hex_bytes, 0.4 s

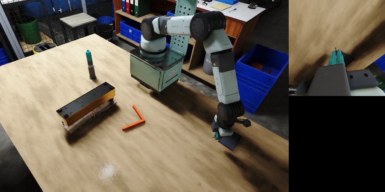R 381 723 505, 14 98 13, -7 -12 99, 5. Camera 790, 3 68 73, 100 -4 0

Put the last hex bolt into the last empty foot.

C407C269E6B37CA862FF5
